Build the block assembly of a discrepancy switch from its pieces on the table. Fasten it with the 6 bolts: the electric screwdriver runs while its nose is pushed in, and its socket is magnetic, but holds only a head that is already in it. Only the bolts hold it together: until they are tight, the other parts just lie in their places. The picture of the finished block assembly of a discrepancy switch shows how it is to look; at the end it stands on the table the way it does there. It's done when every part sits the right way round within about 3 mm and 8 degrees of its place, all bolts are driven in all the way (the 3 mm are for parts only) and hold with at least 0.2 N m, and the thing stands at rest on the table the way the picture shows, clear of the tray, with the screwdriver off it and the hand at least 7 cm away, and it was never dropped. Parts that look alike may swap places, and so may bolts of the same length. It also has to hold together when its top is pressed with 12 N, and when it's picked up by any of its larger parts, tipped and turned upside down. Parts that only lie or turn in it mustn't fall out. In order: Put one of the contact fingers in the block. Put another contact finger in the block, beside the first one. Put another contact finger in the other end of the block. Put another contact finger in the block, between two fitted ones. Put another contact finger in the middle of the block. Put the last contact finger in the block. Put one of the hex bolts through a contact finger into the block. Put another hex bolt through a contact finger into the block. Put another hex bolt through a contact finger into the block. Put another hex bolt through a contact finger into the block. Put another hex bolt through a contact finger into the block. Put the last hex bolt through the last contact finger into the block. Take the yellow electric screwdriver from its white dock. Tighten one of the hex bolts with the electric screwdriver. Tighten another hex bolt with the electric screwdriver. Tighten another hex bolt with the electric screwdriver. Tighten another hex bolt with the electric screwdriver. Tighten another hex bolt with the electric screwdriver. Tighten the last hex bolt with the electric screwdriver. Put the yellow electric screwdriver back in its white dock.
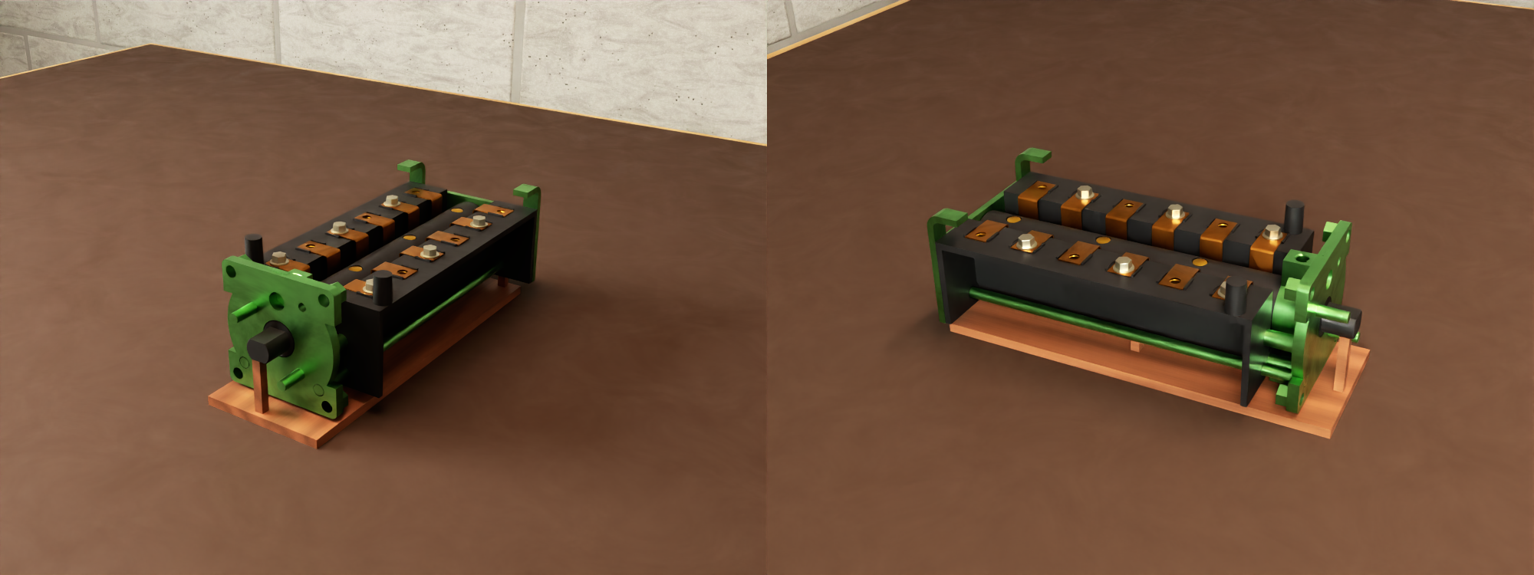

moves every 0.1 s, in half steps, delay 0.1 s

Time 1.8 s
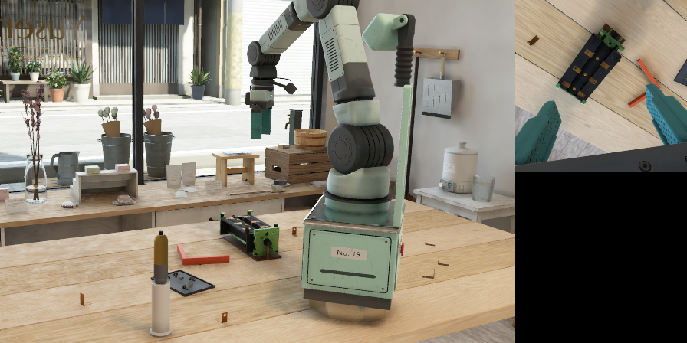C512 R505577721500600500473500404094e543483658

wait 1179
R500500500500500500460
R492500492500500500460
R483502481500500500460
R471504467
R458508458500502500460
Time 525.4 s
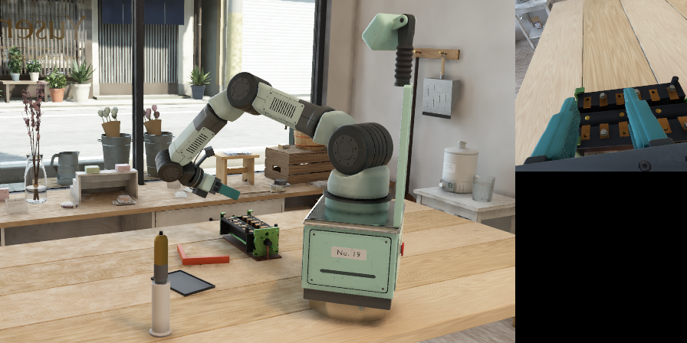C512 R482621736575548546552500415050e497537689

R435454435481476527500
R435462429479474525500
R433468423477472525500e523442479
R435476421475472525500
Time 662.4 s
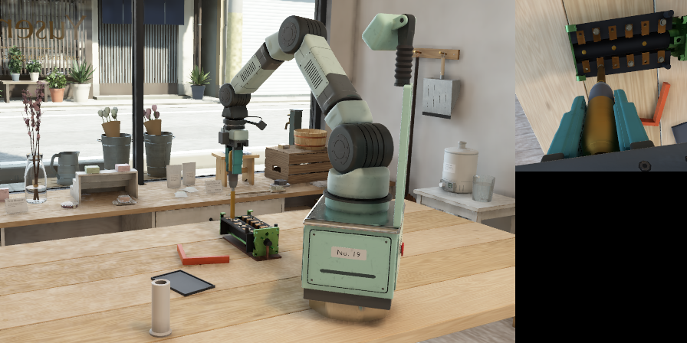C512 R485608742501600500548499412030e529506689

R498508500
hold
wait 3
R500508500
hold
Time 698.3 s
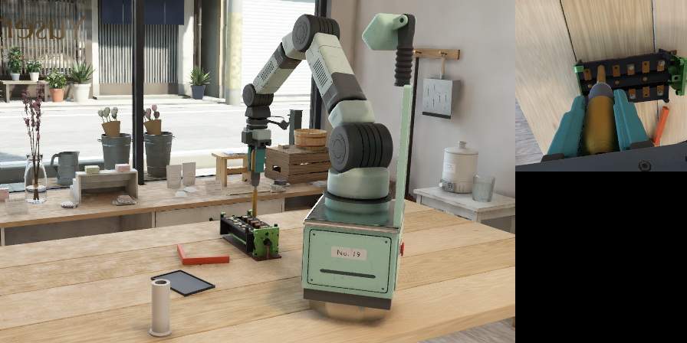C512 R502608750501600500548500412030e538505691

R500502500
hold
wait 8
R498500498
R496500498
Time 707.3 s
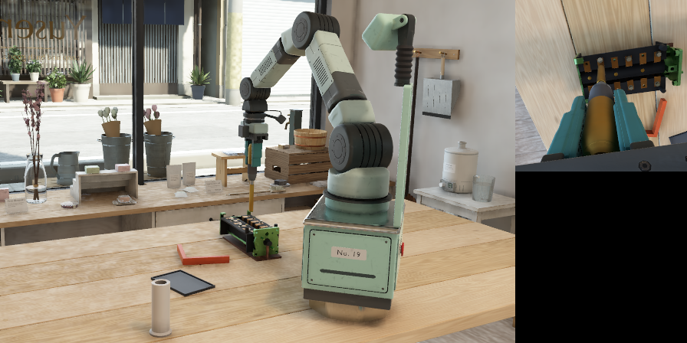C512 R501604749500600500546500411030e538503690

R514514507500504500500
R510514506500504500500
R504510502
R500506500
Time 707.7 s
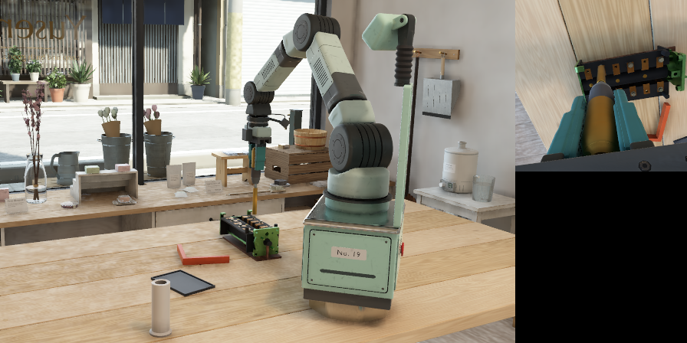C512 R503607750500600500544500410030e538504691

R500506500
R500504502
R500502500
R500500500
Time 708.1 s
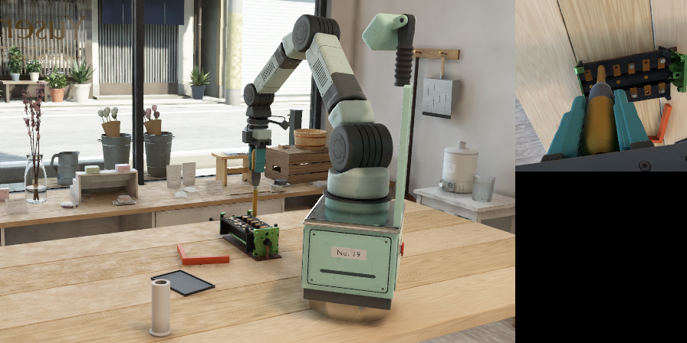C512 R503608750500600500544500410030e538505692

hold
hold
hold
hold
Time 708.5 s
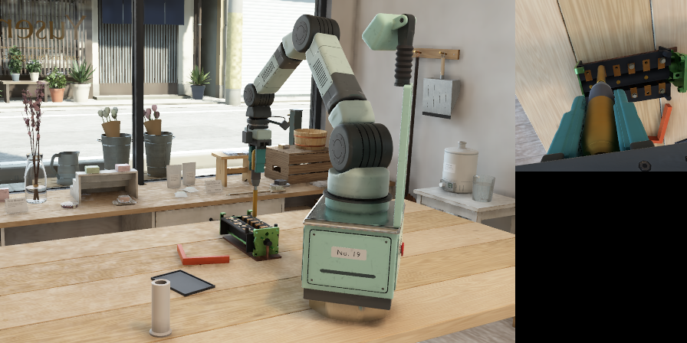C512 R503608750500600500544500410030e538505692

hold
R500500500
R500502500
R502504500
hold
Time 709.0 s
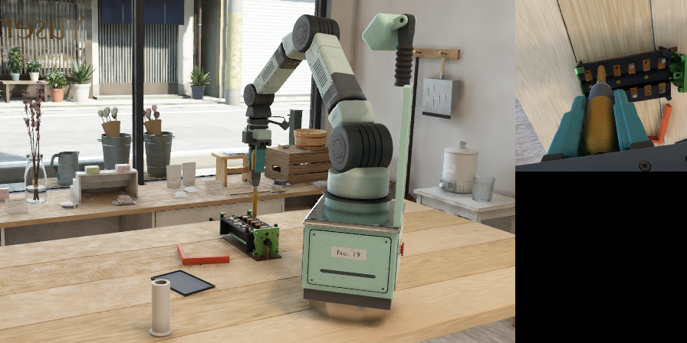C512 R503608750500600500544500410030e538505692

R502504502
R502504502
hold
hold
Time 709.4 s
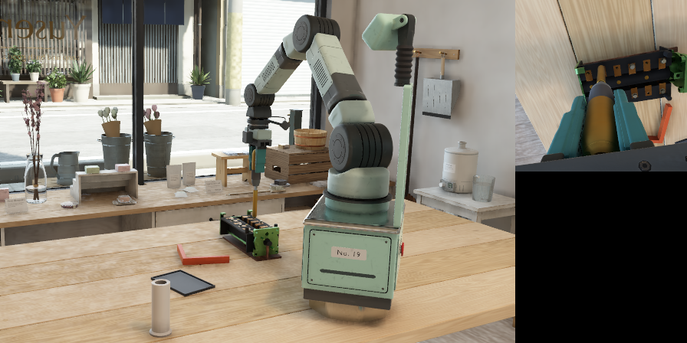C512 R503608750500600500544500410030e538505692

R502502500
hold
hold
R502502500
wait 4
R500502498
R498500498
R498500498
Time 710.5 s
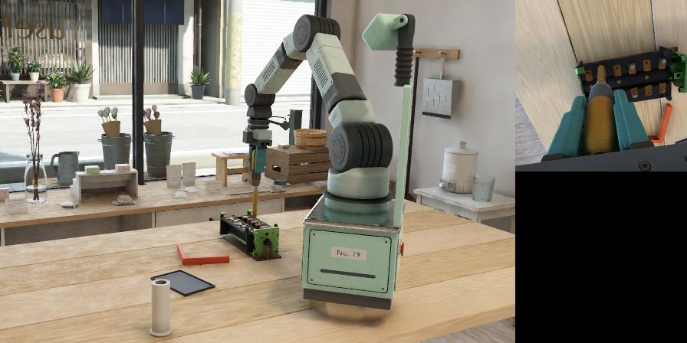C512 R503608750500600500544500410030e538505692

R496500498
R496498498
R496500498
R496500498
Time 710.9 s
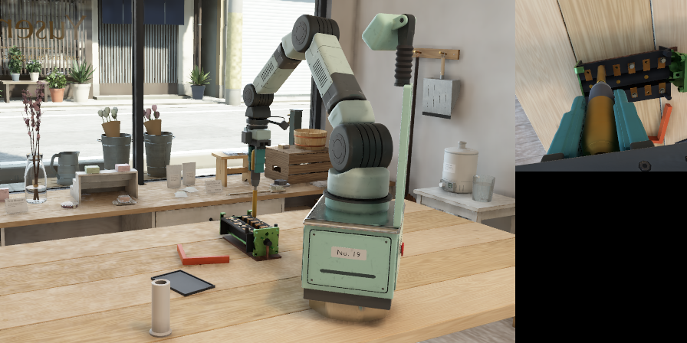C512 R502608750500600500544500410030e537505692

R494500496
R492500496
R490500494
R494500494
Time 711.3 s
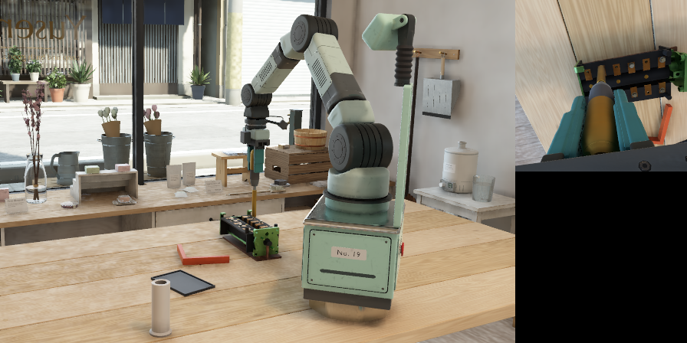C512 R501608749502600501544500410030e536505691

hold
R502502498
R502500500
R500500502
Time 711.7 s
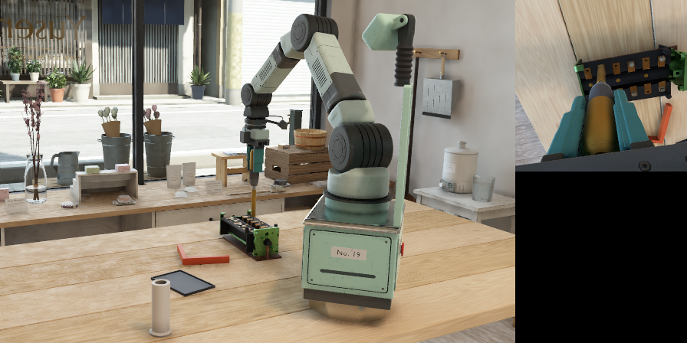C512 R502608749501600501544500410030e537504691

R498500504
R496500502
R494500500
R496500498
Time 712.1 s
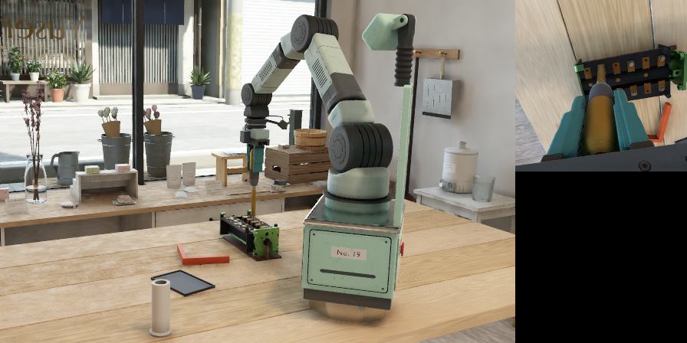C512 R501608750501600500544499410030e537505691

R500500498
hold
hold
hold
hold
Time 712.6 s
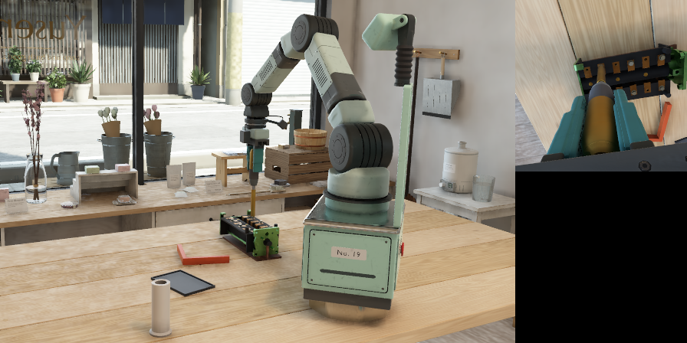C512 R501608749501600500544500410030e537505691

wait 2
R496500500
hold
R498502498
R502502498
hold
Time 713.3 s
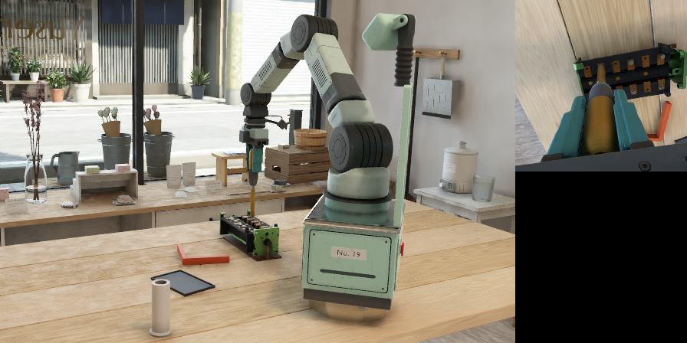C512 R501608749501600500544500410030e537504691

R504500500
R502500502
R500500504
R496500504
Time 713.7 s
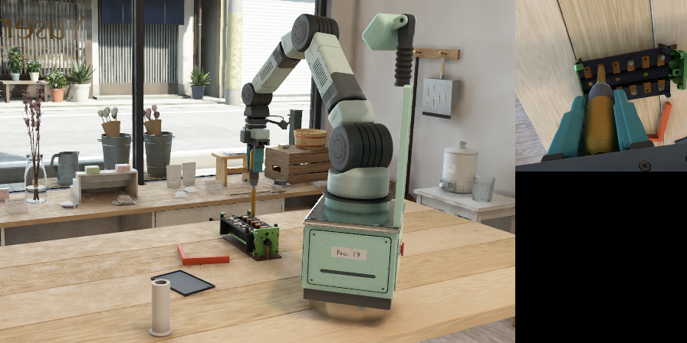C512 R501608749500600500544500410030e537505691

R496500502
R498500498
hold
hold
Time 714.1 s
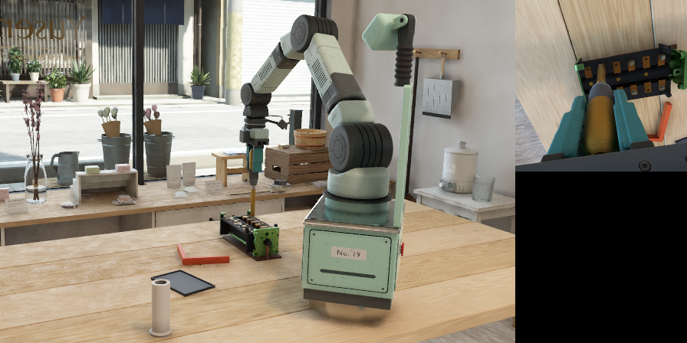C512 R501608750501600500544500410030e537505691

hold
hold
hold
hold
hold
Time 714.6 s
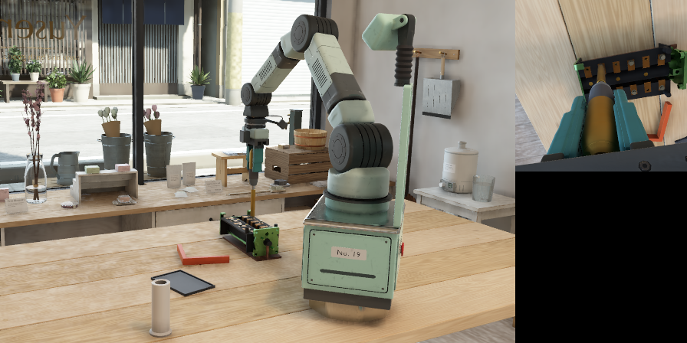C512 R501608749501600500544500410030e537505691

R500498500
R500486500
R498474500
R496466498
R492472494
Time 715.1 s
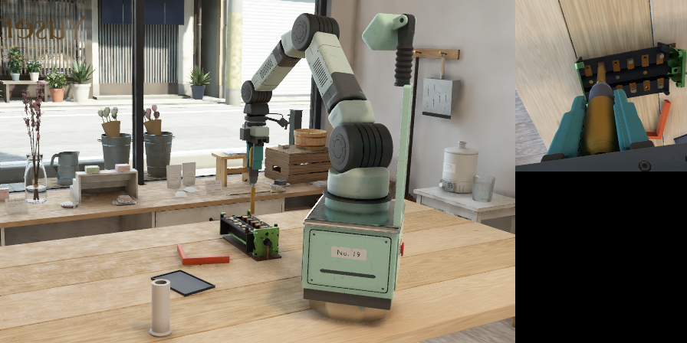C512 R501604749500600500544500410030e537503690

R490490494
R492504494
R496506498
hold
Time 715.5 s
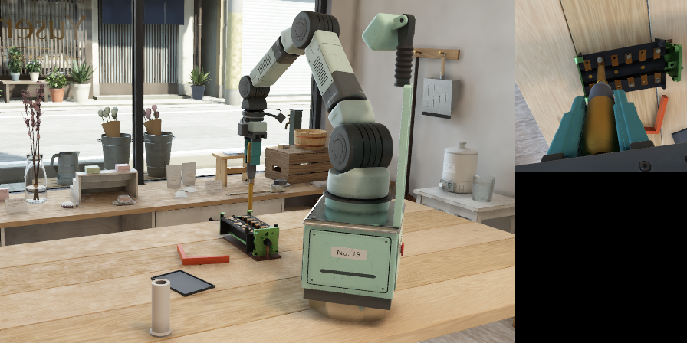C512 R499603748500600500544500410030e537503689

hold
hold
hold
hold
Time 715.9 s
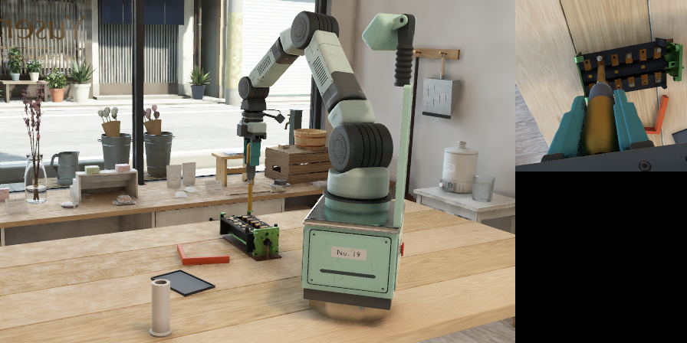C512 R499603748500600500544500410030e537503689

hold
hold
hold
hold
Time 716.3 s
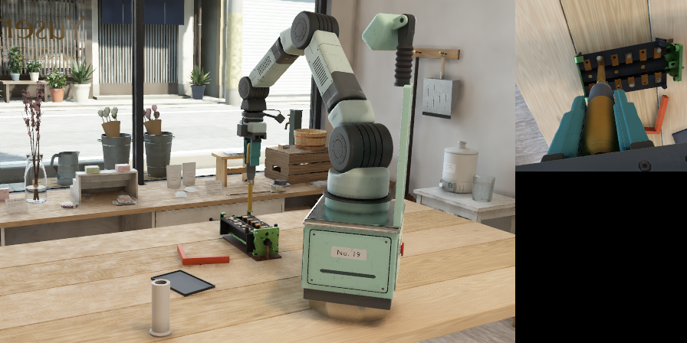C512 R499603748500600500544500410030e537503689

hold
hold
hold
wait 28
R504500502500502500500
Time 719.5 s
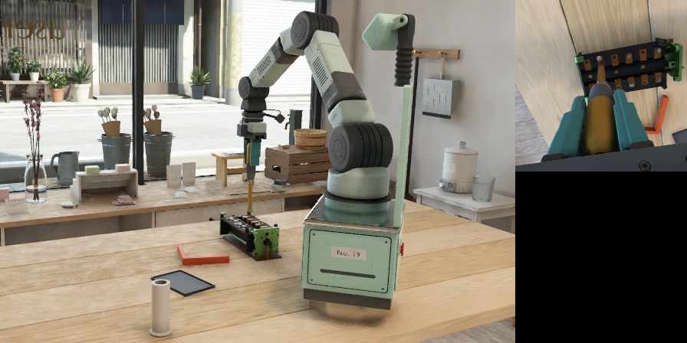C512 R499603748500600500544500410030e537503689

R506502504500504500500
R512506506
R514508507500502500500
R514512509500504500500
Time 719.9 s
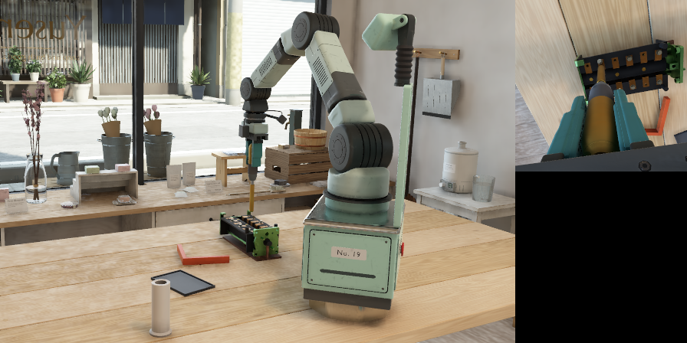C512 R501604749500600500542500409030e537503690

R510514508
R506512504
R502508500
R500504500
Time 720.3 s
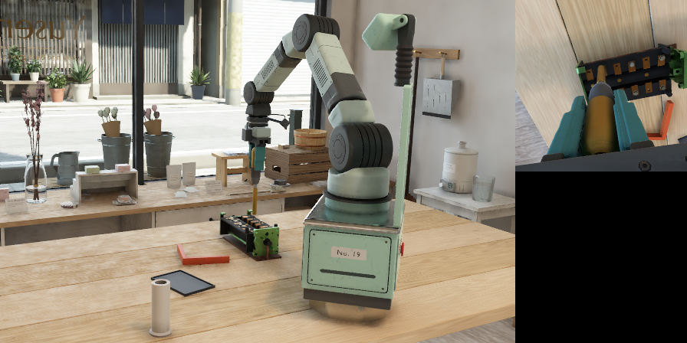C512 R502607750500600500541500409030e538504691

R500502500
R498502500
R498502500
hold
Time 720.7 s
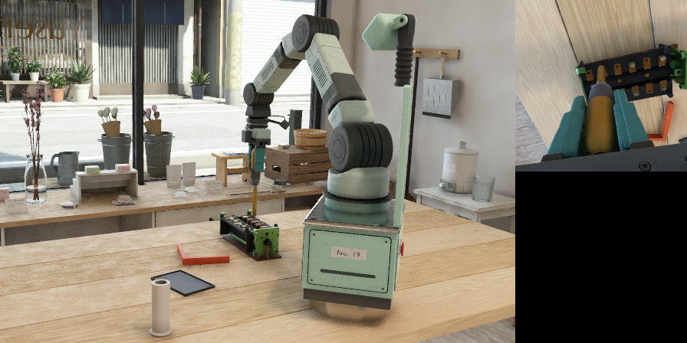C512 R502608750500600500541500409030e537505692

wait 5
R502502500
R502504500
R502504502
R500504502
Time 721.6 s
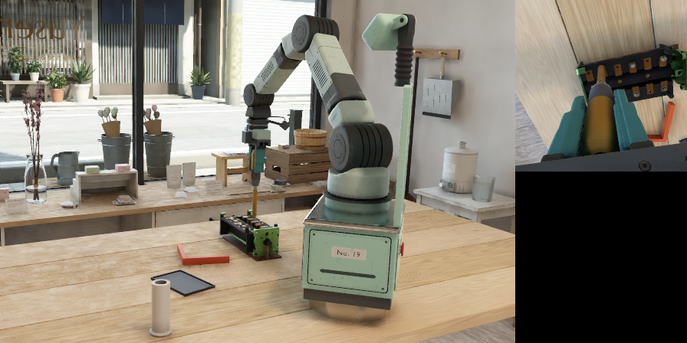C512 R503608751500600500541500409030e537505692

R502504502
hold
R502502502
hold
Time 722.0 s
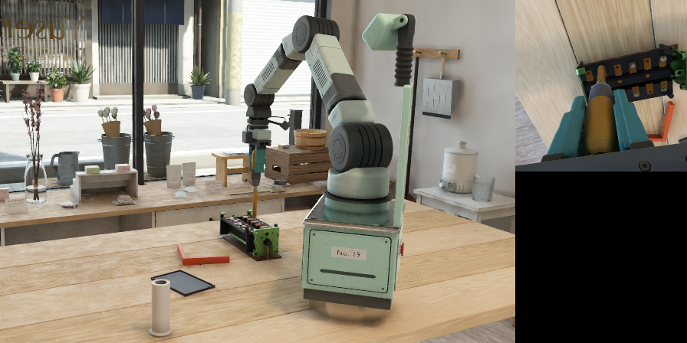C512 R503608751500600499541499409030e538505692

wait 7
R500502500
R498500498
hold
R498500498
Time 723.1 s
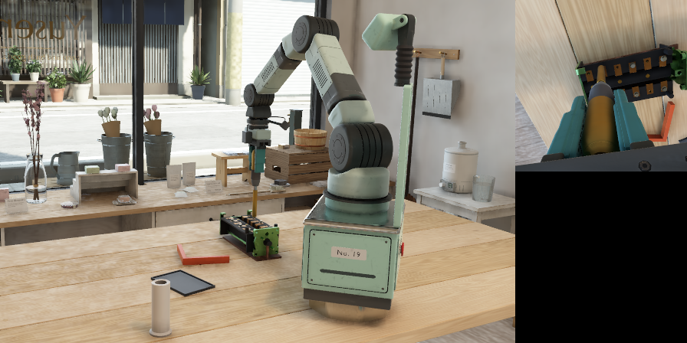C512 R502608751500600500541500409030e537505692

R496500496
hold
R496500496
R496500496
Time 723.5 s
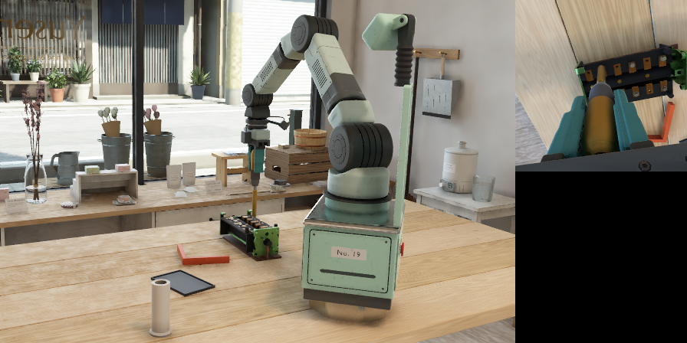C512 R502608750501600500541500409030e537505691

R494500494
R494500492
R494500492
R498500496
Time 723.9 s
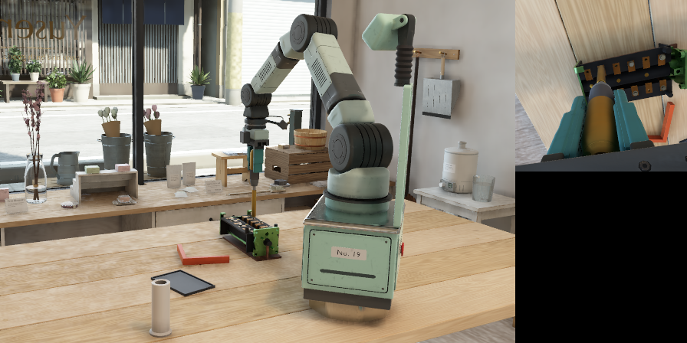C512 R501608749501600501541500409030e536504691

R502500500
R504498504
hold
R498498504
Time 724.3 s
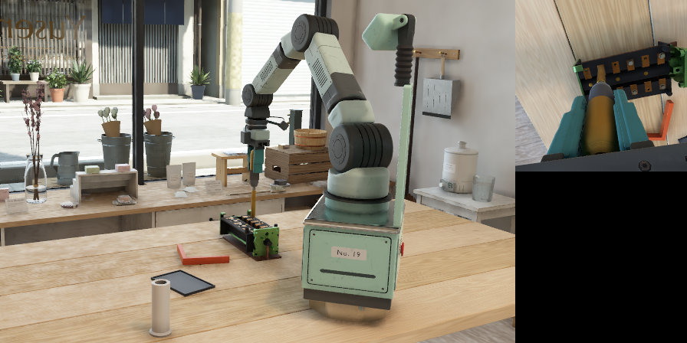C512 R501608749500600500541500409030e537505691

R496500502
hold
R498500498
R500502498
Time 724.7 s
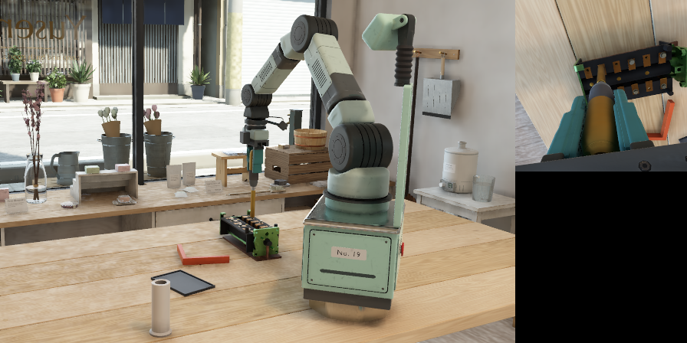C512 R501609749500600500541500409030e536505691

R502502498
hold
hold
hold
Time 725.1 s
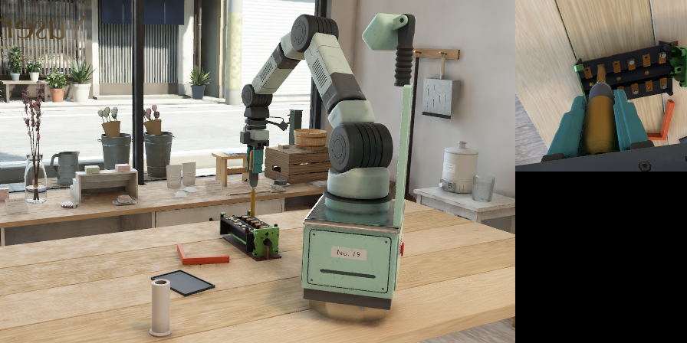C512 R501609749500600500541500409030e537505691

hold
R500500500
R500502500
R502504500
R502506500
R502508498
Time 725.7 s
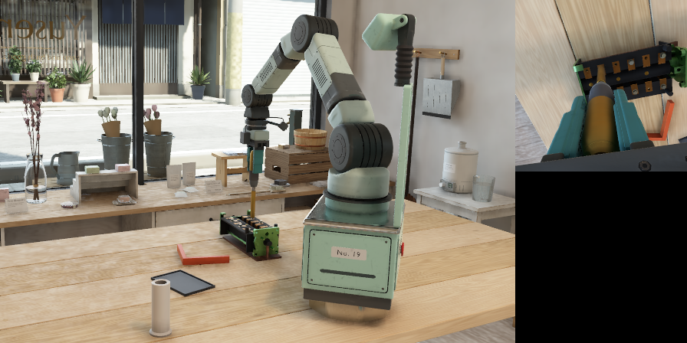C512 R501609749500600500541500409030e537505691

hold
R500506500
R500506500
R502508500
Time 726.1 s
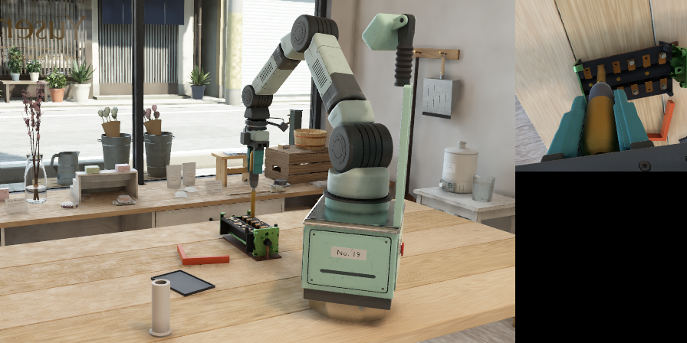C512 R501609749500600500541500409030e537505691

hold
hold
R500508498
hold
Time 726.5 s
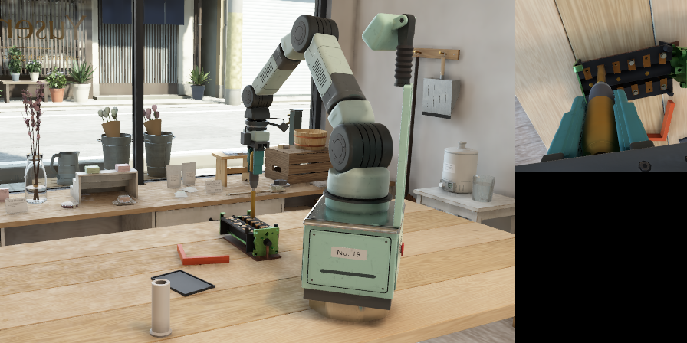C512 R501610749500600500541500409030e537505692

hold
R502508500
hold
hold
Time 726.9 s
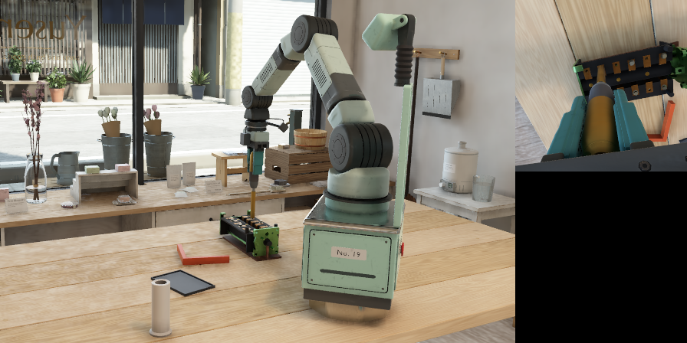C512 R501610749500600500541500409030e537505692

hold
R500508498
hold
hold
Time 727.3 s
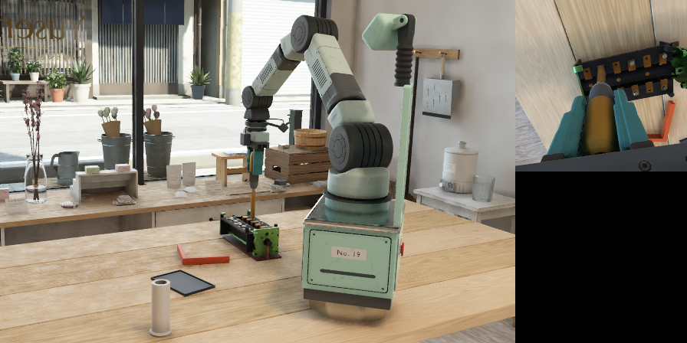C512 R501610749500600500541500409030e536505692

hold
R502506500
hold
hold
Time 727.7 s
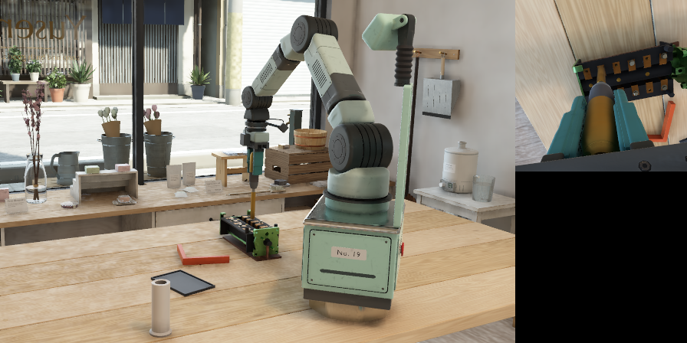C512 R501610749500600500541500409030e537505692

R500508500
hold
R502508498
hold
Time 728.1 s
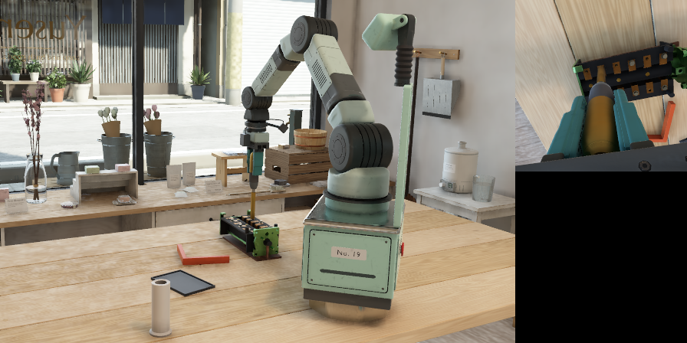C512 R501610749500600500541500409030e537505692

hold
R500508500
hold
hold
